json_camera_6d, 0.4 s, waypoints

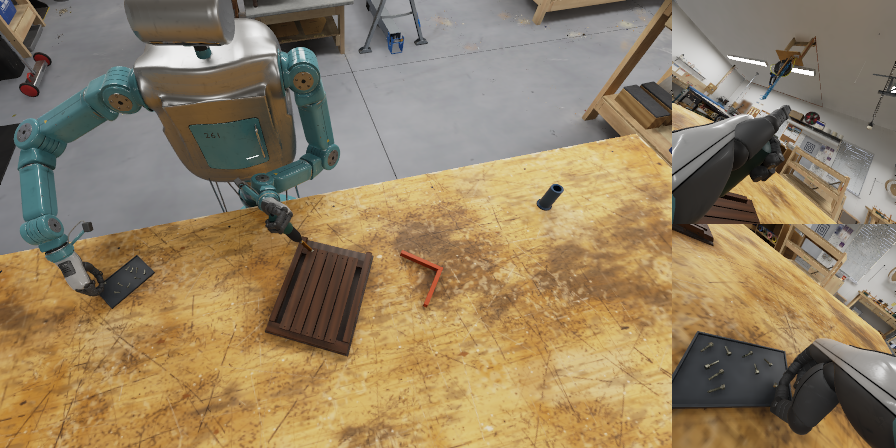R -697 184 1030, 14 46 88, 33 81 -48, 0, tips 18 38 106, 19 51 108, 7 43 69. L -167 37 860, -18 83 -53, -89 9 44, 0, tips 66 -95 80, 22 -32 70, 5 -29 67. Base. Camera 961, -3 -54 -84
{"right": {"position": [-0.697, 0.184, 1.030], "rotation": [0.932, -0.361, 0.034, 0.332, 0.814, -0.477], "gripper": 0.000, "thumb": [0.018, 0.038, 0.106], "index": [0.019, 0.051, 0.108], "middle": [0.007, 0.043, 0.069]}, "left": {"position": [-0.167, 0.037, 0.860], "rotation": [-0.415, -0.554, -0.721, -0.891, 0.089, 0.444], "gripper": 0.000, "thumb": [0.066, -0.095, 0.080], "index": [0.022, -0.032, 0.070], "middle": [0.005, -0.029, 0.067]}, "base": [0.000, 0.000, 0.000]}

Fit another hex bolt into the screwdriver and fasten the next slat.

{"right": {"position": [-0.690, 0.177, 1.021], "rotation": [0.936, -0.352, 0.028, 0.322, 0.818, -0.477], "gripper": 0.000, "thumb": [0.018, 0.039, 0.106], "index": [0.019, 0.049, 0.107], "middle": [0.007, 0.043, 0.069]}, "left": {"position": [-0.174, 0.028, 0.847], "rotation": [-0.418, -0.546, -0.726, -0.891, 0.091, 0.444], "gripper": 0.000, "thumb": [0.065, -0.096, 0.080], "index": [0.022, -0.036, 0.062], "middle": [0.005, -0.034, 0.058]}, "base": [0.000, 0.000, 0.000]}
